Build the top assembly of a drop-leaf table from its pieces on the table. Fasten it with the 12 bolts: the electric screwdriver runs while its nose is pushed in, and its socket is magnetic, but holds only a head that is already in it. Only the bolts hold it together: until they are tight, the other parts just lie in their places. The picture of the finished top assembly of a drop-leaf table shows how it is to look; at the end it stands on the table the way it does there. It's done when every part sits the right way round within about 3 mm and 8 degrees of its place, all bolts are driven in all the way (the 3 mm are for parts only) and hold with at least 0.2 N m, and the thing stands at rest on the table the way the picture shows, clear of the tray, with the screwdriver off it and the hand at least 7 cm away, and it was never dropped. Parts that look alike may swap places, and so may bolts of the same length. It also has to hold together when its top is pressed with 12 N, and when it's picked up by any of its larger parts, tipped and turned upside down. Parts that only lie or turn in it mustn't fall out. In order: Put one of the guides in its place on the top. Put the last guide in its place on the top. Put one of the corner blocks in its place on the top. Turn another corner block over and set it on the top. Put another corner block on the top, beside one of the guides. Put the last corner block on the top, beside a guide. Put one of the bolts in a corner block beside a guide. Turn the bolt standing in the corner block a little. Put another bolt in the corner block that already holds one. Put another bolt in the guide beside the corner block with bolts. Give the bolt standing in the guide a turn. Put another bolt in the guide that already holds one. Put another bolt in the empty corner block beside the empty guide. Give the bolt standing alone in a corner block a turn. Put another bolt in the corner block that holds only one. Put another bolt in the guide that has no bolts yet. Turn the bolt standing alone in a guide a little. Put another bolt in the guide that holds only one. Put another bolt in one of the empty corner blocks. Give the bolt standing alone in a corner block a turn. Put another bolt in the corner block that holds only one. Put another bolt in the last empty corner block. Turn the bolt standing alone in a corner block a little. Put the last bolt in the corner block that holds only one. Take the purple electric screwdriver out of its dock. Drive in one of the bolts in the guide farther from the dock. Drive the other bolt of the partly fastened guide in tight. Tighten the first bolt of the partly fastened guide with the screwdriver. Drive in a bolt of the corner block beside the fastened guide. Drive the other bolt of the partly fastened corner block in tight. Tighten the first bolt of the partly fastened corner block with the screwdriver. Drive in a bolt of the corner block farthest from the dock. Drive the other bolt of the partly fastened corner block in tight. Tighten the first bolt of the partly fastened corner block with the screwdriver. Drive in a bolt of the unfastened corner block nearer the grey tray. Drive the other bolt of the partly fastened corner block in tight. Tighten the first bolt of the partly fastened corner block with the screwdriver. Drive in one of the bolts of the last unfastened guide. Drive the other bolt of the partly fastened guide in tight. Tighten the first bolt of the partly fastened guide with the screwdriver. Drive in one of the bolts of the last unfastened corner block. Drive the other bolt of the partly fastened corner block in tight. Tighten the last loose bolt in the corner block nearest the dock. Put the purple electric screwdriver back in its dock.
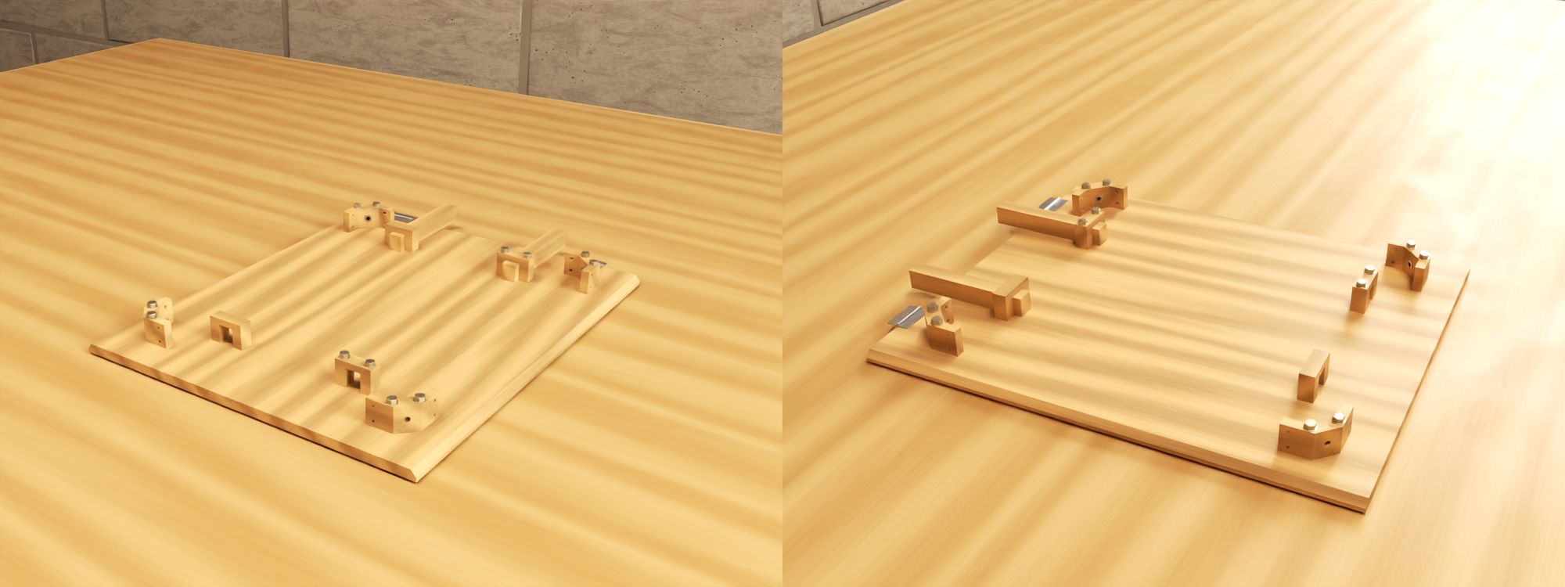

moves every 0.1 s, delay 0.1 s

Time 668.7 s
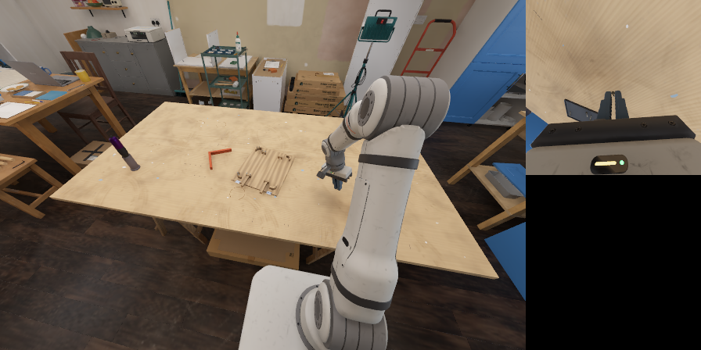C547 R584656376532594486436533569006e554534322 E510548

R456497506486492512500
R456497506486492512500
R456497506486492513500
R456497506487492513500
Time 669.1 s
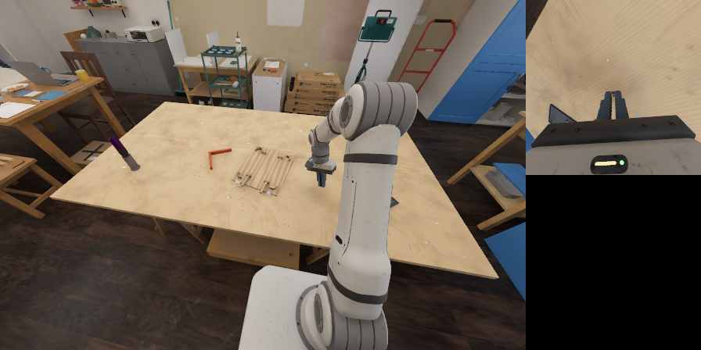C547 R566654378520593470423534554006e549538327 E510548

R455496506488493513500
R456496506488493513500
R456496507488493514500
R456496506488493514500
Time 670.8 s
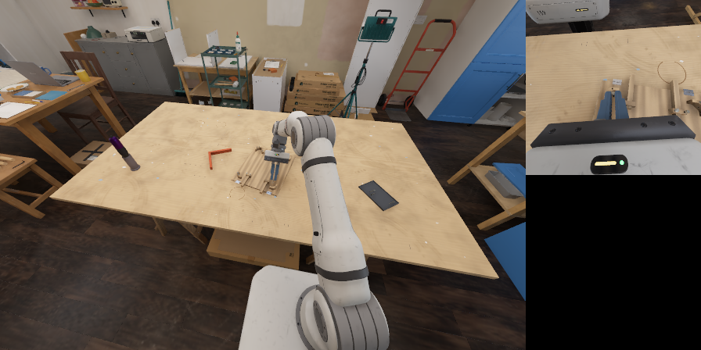C547 R513654386485571432402497518006e532565348 E510548

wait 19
R500499499
R500499496500499499500
R499500493500498498500
R499500491500497498500
R499500490500497498500
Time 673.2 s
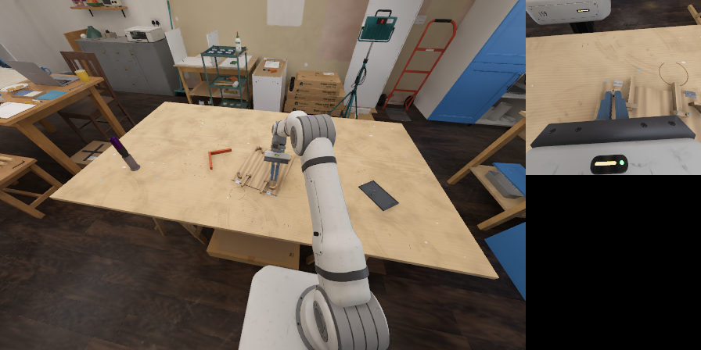C547 R513654385487572431401498517006e532564347 E510548

R499499491500498498500
R498499493500499498500
R499500496
R500502499
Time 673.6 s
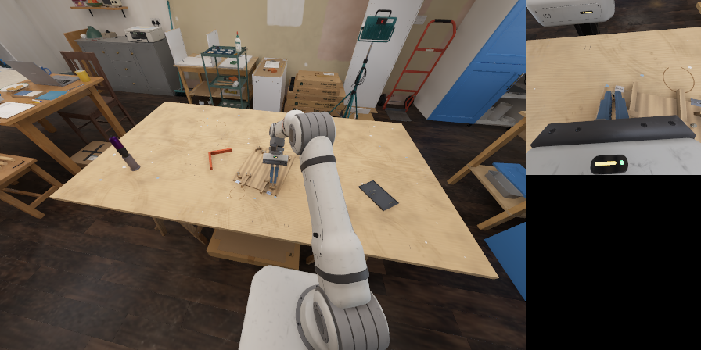C547 R512654381491572431401501514006e530561346 E510548

R500503500
hold
R499502500
R500502500
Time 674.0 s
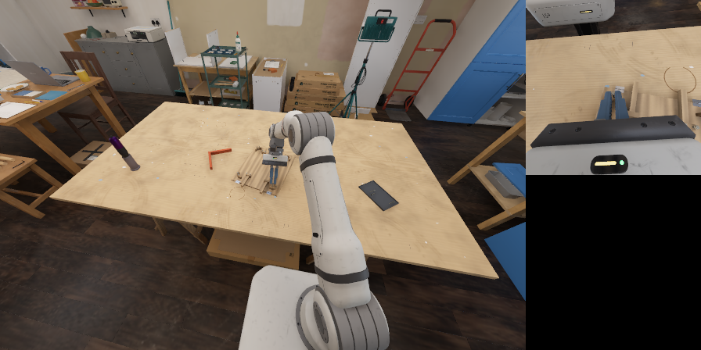C547 R512655381491572431401501514006e530562346 E510548

R500502500
R500502500
R500502500
R500502500
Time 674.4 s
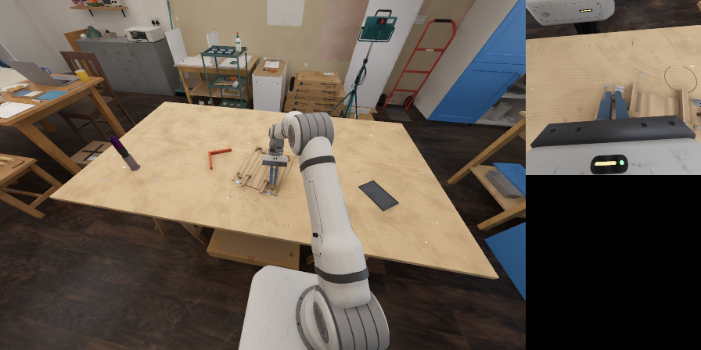C547 R512655381491572431401501514006e530562346 E510548

hold
R500501499
hold
hold
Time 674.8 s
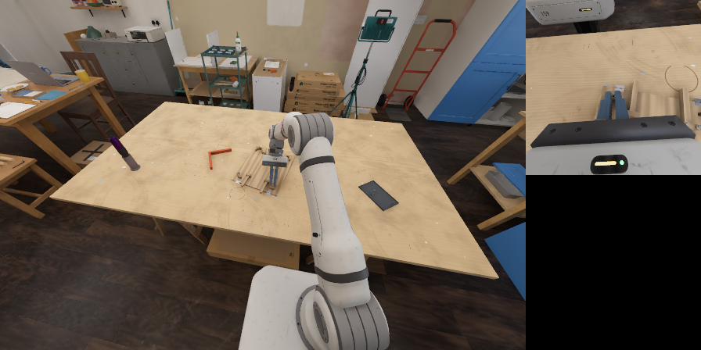C547 R512656381491572431401501514006e530562346 E510548

hold
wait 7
R500501500
R500504500500499500514
R500504500500499500507
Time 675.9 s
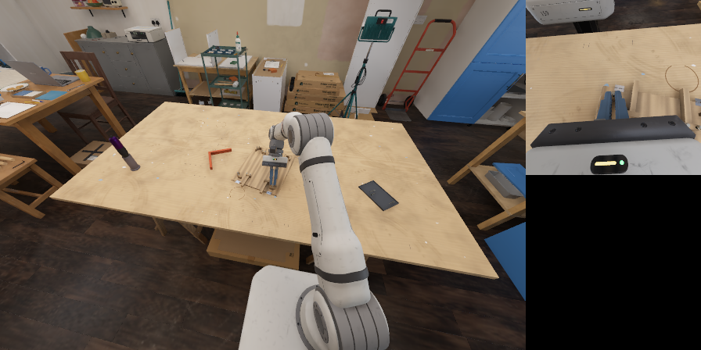C547 R512656381491572431401501514006e530562346 E510548

hold
hold
hold
R500498500
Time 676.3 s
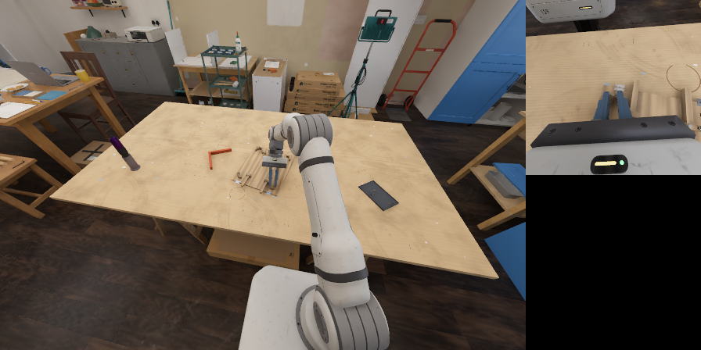C547 R512657381492572431401501513013e529563347 E510548

R500495500
R500493500502500500500
R500493500505498500500
R500495499510496501500
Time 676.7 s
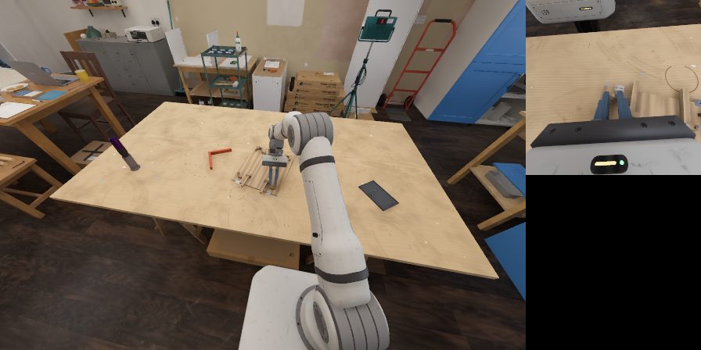C547 R512656381492573432401501513013e530562346 E510548

R500498500515493501500
R500500501518492501500
R499500501519492501500
R500500501519492501500
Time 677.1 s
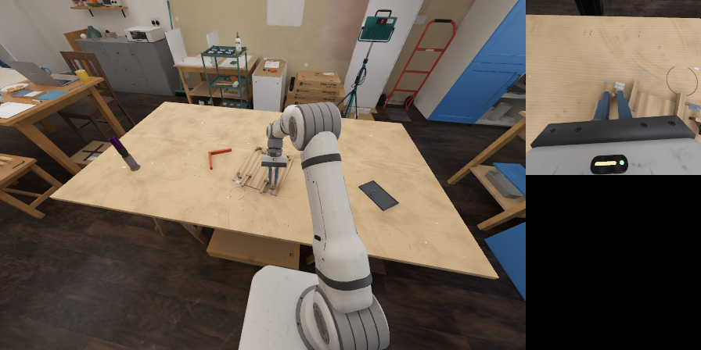C547 R512655381496586448400498504013e529553339 E510548

R500500501519492501500
R500501501519492501500
R499500500519492501500
R499500500519492501500
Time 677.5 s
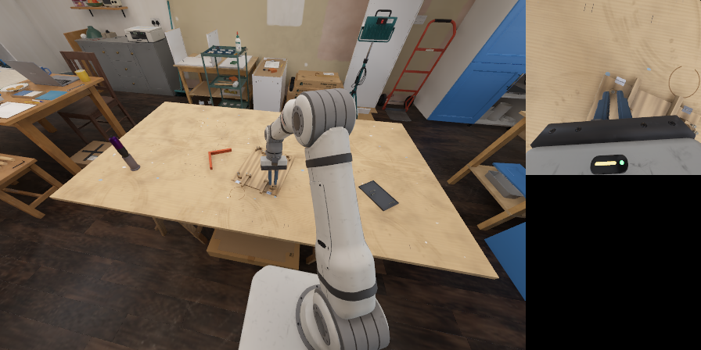C547 R512656382499595469400497493013e528542330 E510548

R500500500518492501500
R500500501516493501500
R500500500513495501500
R499500500508497501500
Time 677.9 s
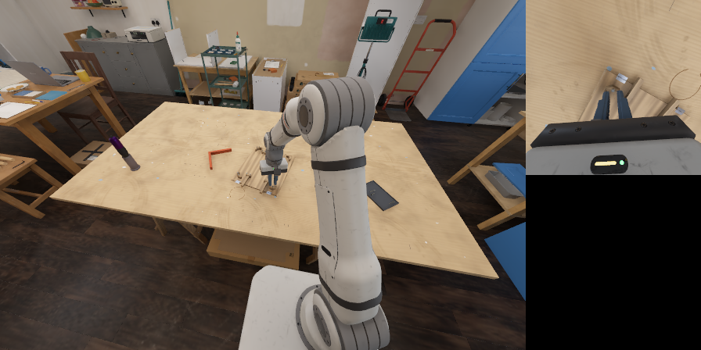C547 R512656382499600496402499481013e529534320 E510548

hold
hold
hold
hold
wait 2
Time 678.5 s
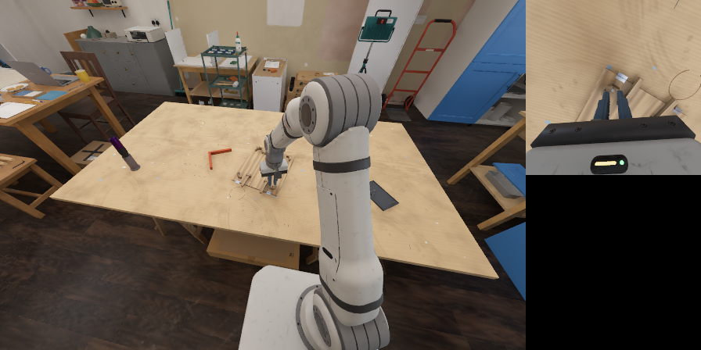C547 R512656382499600501402499479013e529532318 E510548

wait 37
R500501500
R501504500
R501506499
R500507499
R500506500
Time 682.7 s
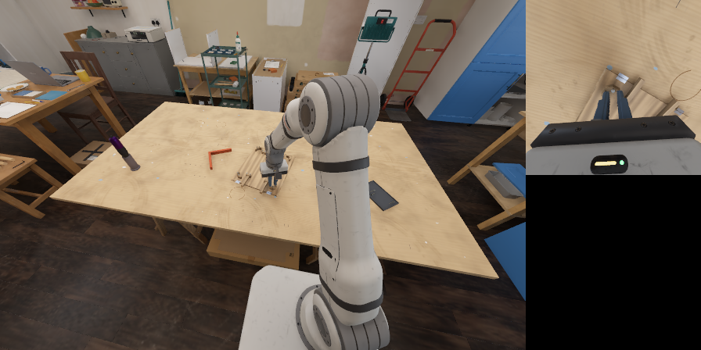C547 R512657382499600501402499479013e529532319 E510548

R500504500
R500502500
hold
hold
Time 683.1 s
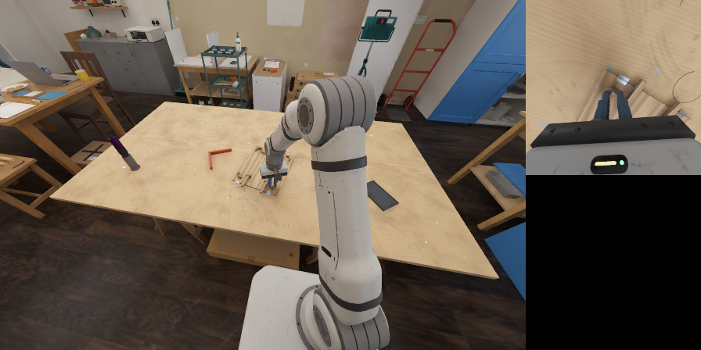C547 R512659382499600501402499479013e528533320 E510548

R500500500500499500487
hold
hold
hold
hold
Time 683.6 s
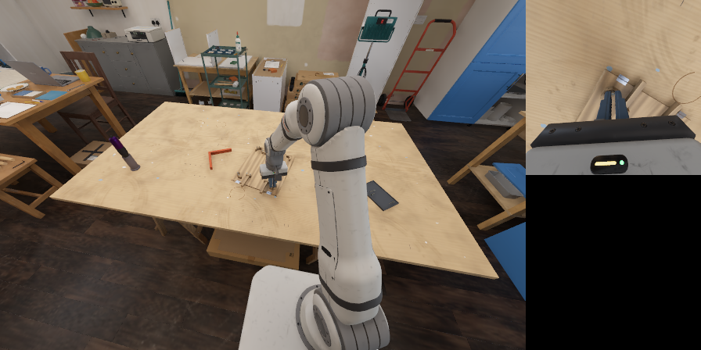C547 R512659382499600501402499478006e528533320 E510548

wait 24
R501500500
R501500500500500501500
hold
R501501500
hold
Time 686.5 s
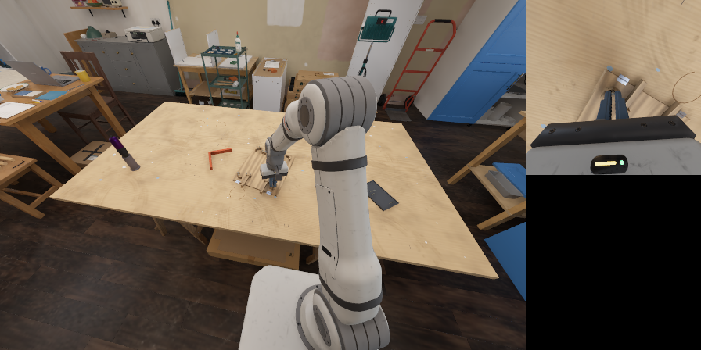C547 R512659382498600501402498478006e529533320 E510548

hold
R499500500
hold
R499500499
hold
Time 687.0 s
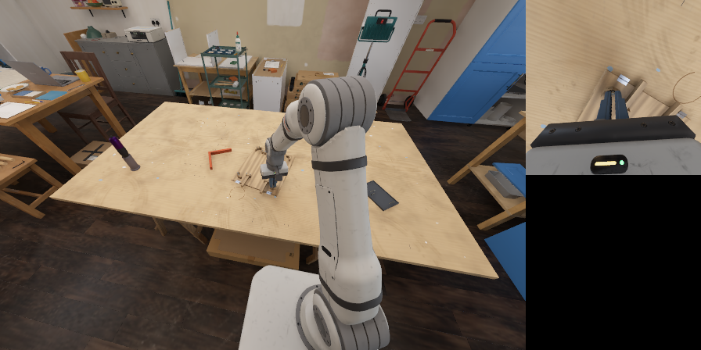C547 R512660382498600501402498478006e529533320 E510548

hold
R500501499500500500500
R501501499
hold
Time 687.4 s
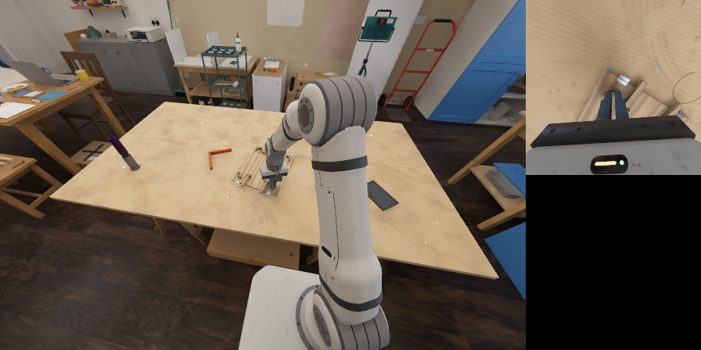C547 R512659381498600501402499478006e529533320 E510548

R501501500
R500501501
hold
hold
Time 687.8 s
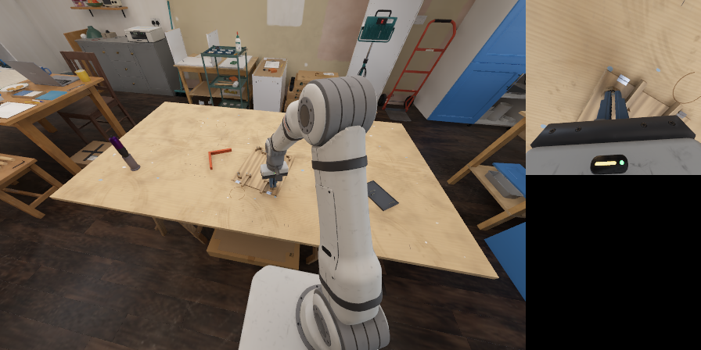C547 R512660382498600501402498478006e529533320 E510548

R499501500
R499501499
hold
R500501498
hold
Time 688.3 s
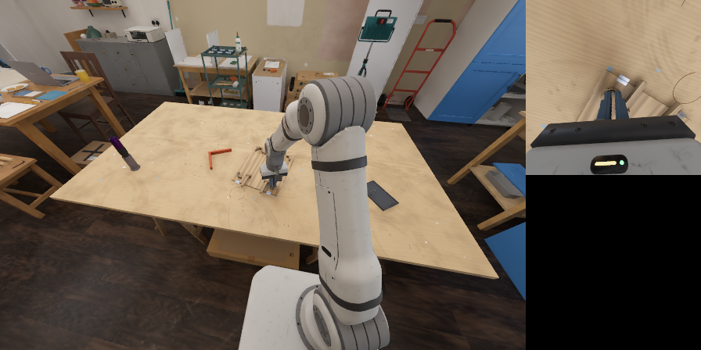C547 R512660382499600501402499478006e529533320 E510548

R501501499
hold
R502501500
R501501501
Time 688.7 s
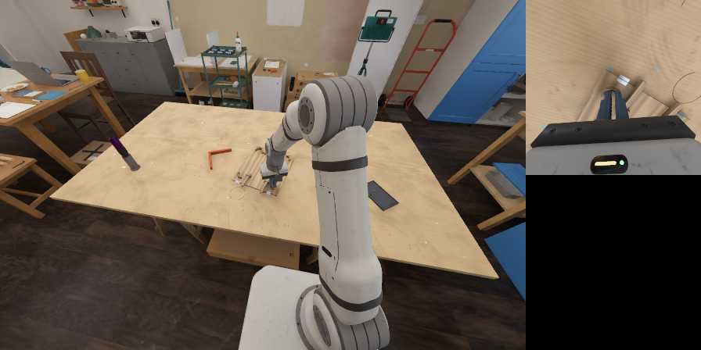C547 R512659381498600502402498478006e529533320 E510548

R500501501
R500501500
R500501499
hold
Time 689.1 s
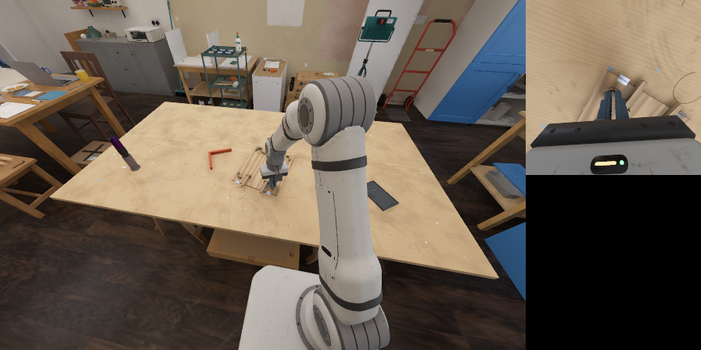C547 R512660382498600501402499478006e529533320 E510548

hold
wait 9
R500501499500504499500
R500502500500512498500
R501502500500517498500
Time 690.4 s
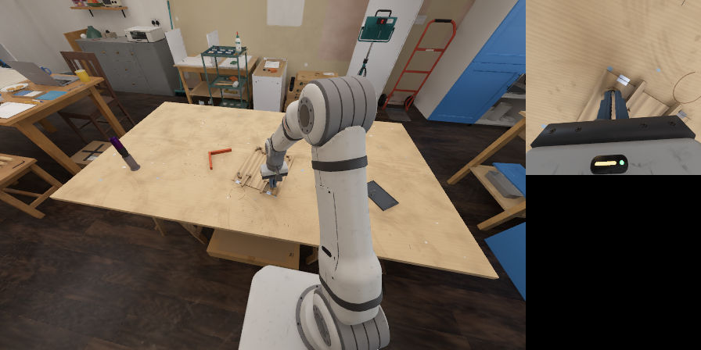C547 R512660382499600502402499480006e529533320 E510548

R501502500499520499500
R501502499500520500500
R501502499500520500500
R501502499500520500500
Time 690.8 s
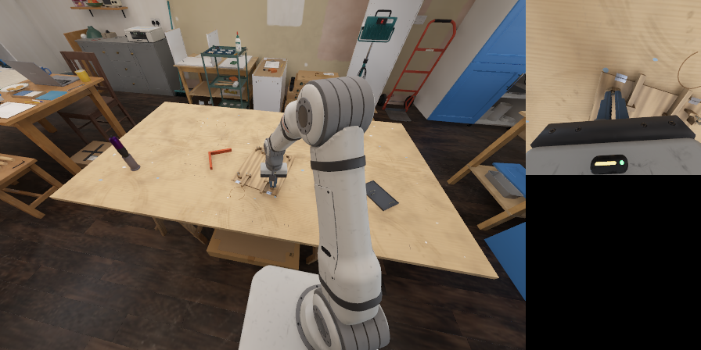C547 R512660382501600501400501505006e528533320 E510548

R501502499499520500500
R501502499500520500500
R501502499500520500500
R501502499500520500500
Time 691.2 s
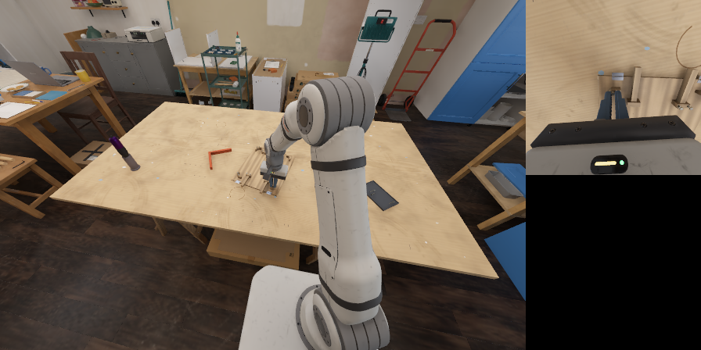C547 R513660382501600501405501532006e528533320 E510548

R501502499499520500500
R501502499499520500500
R501502499500520500500
R501502499500520500500
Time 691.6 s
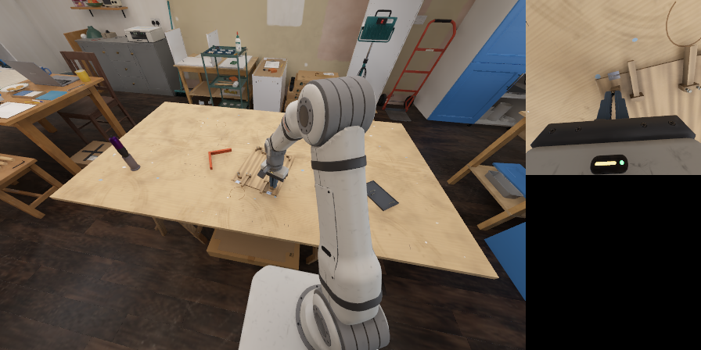C547 R513660381501600500418501557006e528534320 E510548

R501502499500520500500
R501502499500521500500
R501502499500521500500
R501502499500520500500
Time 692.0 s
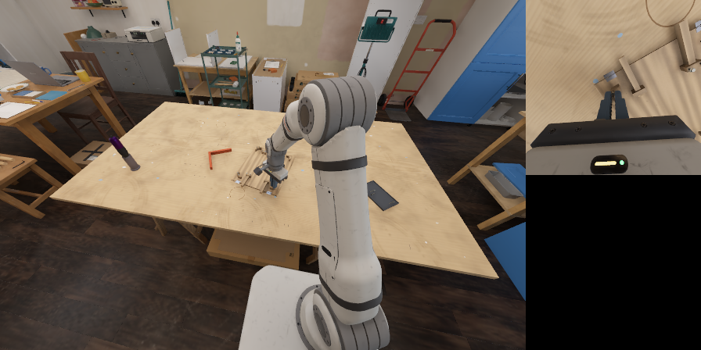C547 R513660381501600500434500575006e529533320 E510548

R501502499500520500500
R501502498500520500500
R501502498499520500500
R501502498499520499500
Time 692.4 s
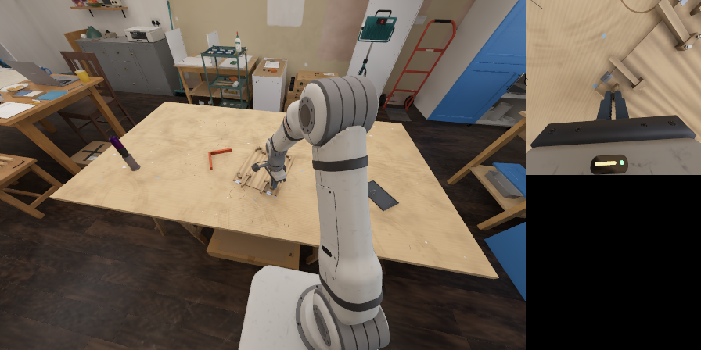C547 R513660381500600500461500592006e529533320 E510548

R501502499500520499500
R500502499500520500500
R500502499500520500500
R500502499500520500500
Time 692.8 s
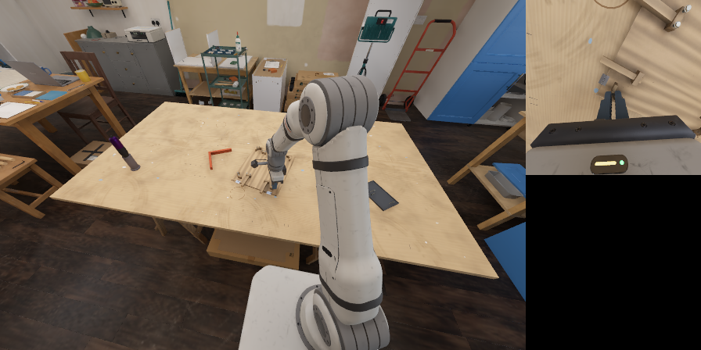C547 R513660381501600500484500599006e529533320 E510548

R500502499500520500500
R500502499500520500500
R500502499499520500500
R500502499500520500500
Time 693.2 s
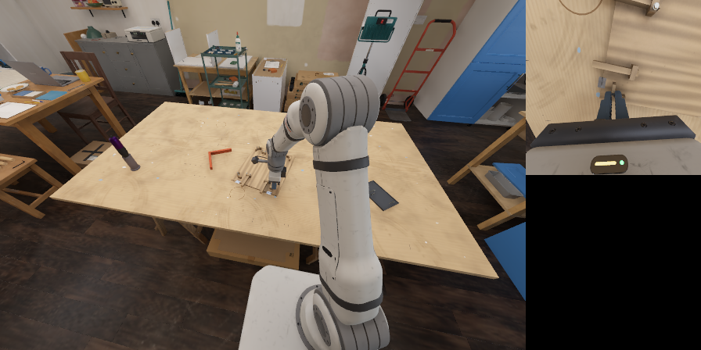C547 R513660380500600499515501599006e529533319 E510548

R500502499500521500500
R500502499500521500500
R500502499499520500500
R500502499499520500500
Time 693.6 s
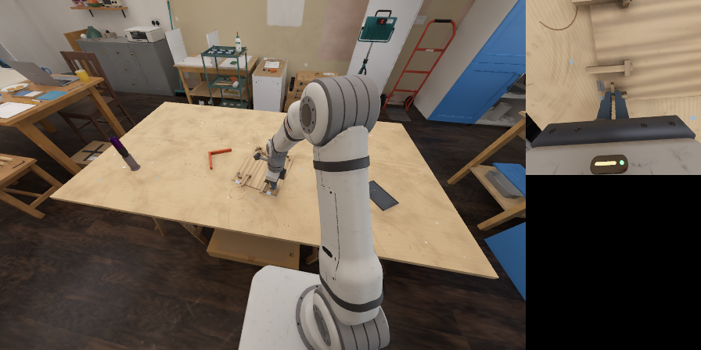C547 R513660380500600499539501592006e529533319 E510548

R500502499500520499500
R500502499500520499500
R500502499500520500500
R500501499500520500500
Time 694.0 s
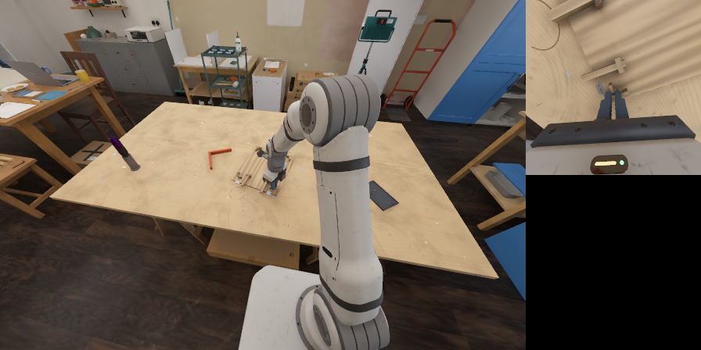C547 R513660380500600499566501576006e529533319 E510548

R500501499500520500500
R500500499499516500500
R500499500499509500500
hold
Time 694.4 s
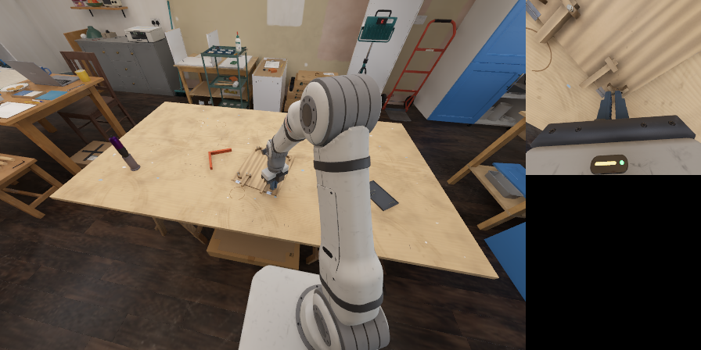C547 R513660380499600499583501556006e529532319 E510548

hold
R500499500
hold
hold
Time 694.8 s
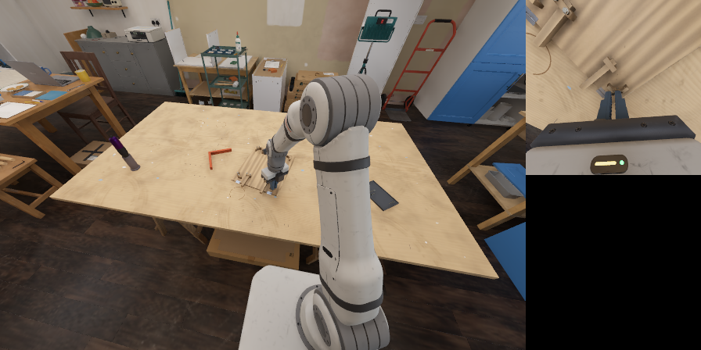C547 R513659380499600499584502554006e529532319 E510548

hold
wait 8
R501500499
hold
R501500499
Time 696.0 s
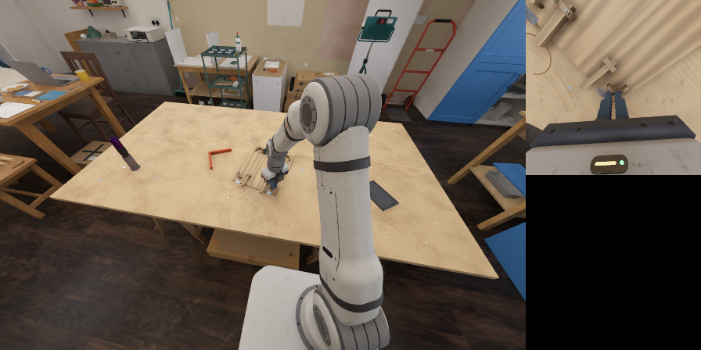C547 R513659380499600499584502554006e529532319 E510548

R500500499500500500515
R500500499500500500505
hold
hold
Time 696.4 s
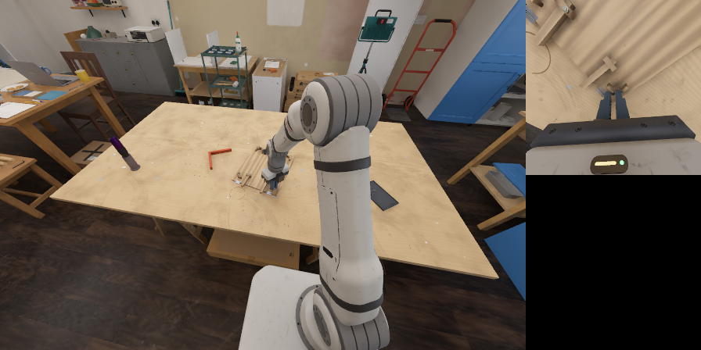C547 R513659379499600499584502554007e529532319 E510548

hold
hold
hold
hold
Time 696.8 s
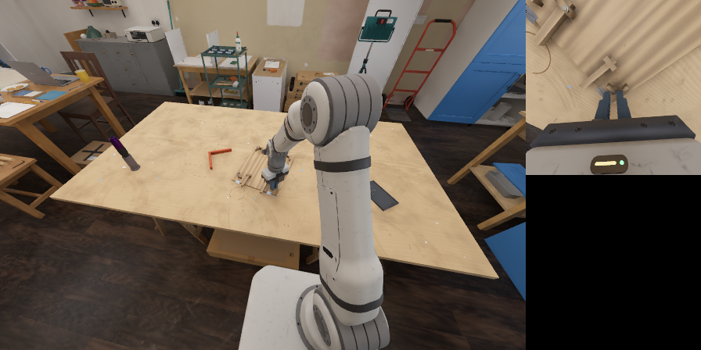C547 R513659379499600499584502554011e529532319 E510548

hold
hold
hold
hold
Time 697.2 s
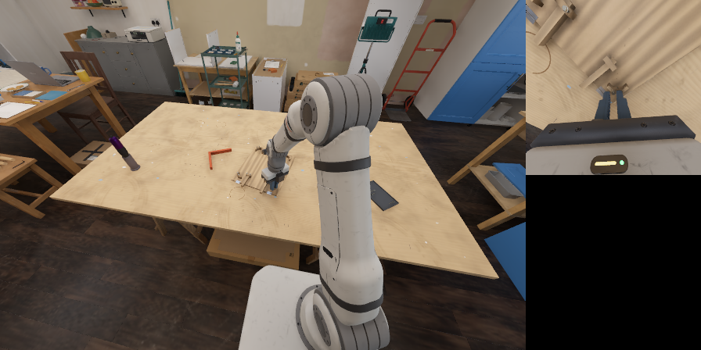C547 R513659379499600499584502554011e529532319 E510548

hold
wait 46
R500500500501498500505
R500500501501491499500
R501500501501484499500
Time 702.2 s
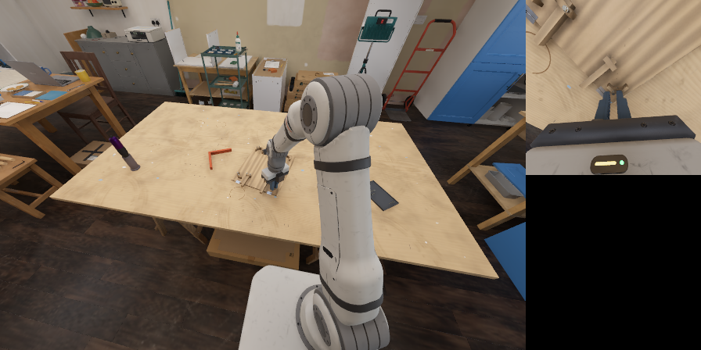C547 R513659379499600499584502554011e529532318 E510548

R501500501501480499497
R501500500501479500500
R501499501500479500500
R501500501500480500500
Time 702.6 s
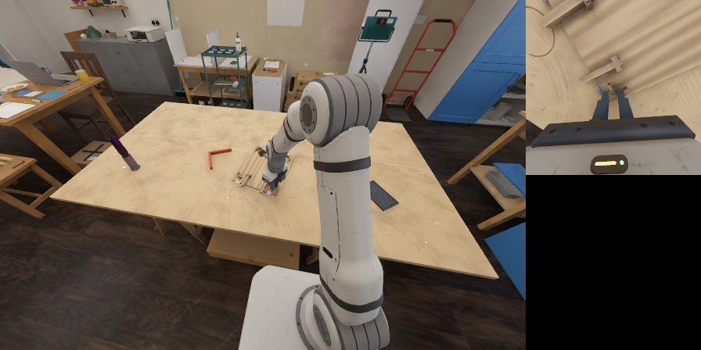C547 R513660380500600500570500571016e529532318 E510548

R501500501500480500500
R500500501500479500500
R500499501500479500500
R500500501500480500500
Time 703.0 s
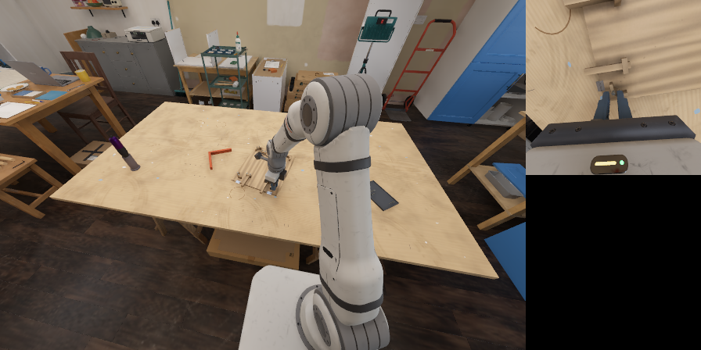C547 R513659380500600501543499590013e529532319 E510548

R501500501500480500500
R500500501500479500500
R500500501500479500500
R500500501500480500500
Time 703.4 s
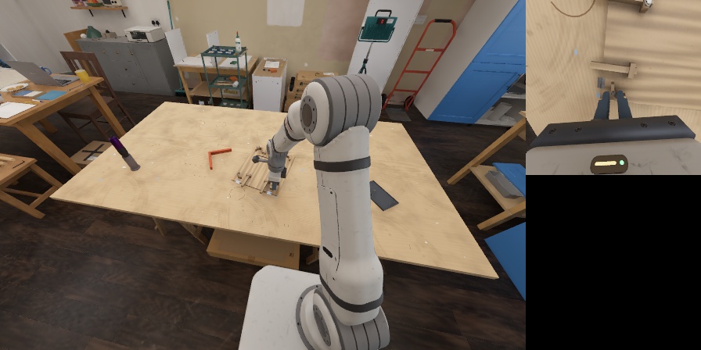C547 R514660380500600501515499599013e529532319 E510548

R500500501500480500500
R500500501500479500500
R500499501500479500500
R500500501500480500500
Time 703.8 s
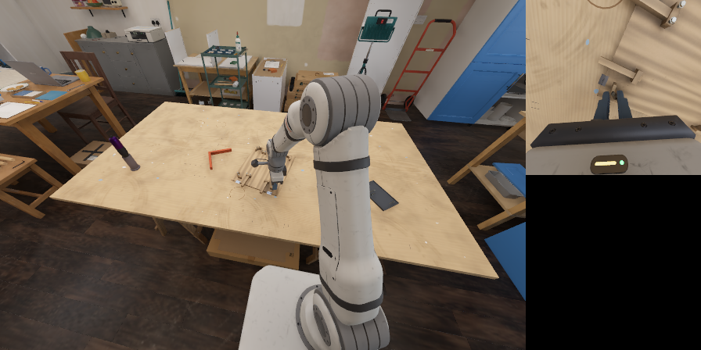C547 R513660380500600501486499599013e529533319 E510548

R500500501500480500500
R499500501500480500500
R499499501500479500500
R499500501500479500500
